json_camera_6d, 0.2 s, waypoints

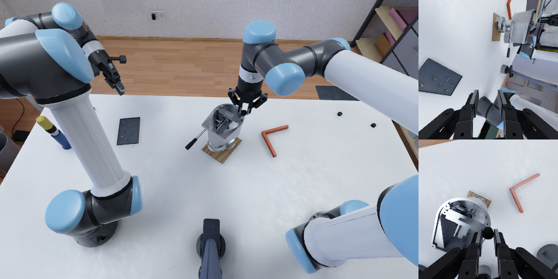R 126 -111 776, 1 54 84, 98 17 -12, 19. L -359 -207 881, 55 83 12, 47 -19 -86, 34. Camera 850, 0 -53 -85
{"right": {"position": [0.126, -0.111, 0.776], "rotation": [0.210, -0.825, 0.525, 0.978, 0.174, -0.117], "gripper": 0.019}, "left": {"position": [-0.359, -0.207, 0.881], "rotation": [0.690, -0.530, 0.494, 0.469, -0.192, -0.862], "gripper": 0.034}}

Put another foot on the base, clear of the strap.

{"right": {"position": [0.126, -0.111, 0.777], "rotation": [0.210, -0.829, 0.519, 0.978, 0.174, -0.117], "gripper": 0.011}, "left": {"position": [-0.401, -0.203, 0.911], "rotation": [0.676, -0.561, 0.478, 0.552, -0.045, -0.833], "gripper": 0.034}}
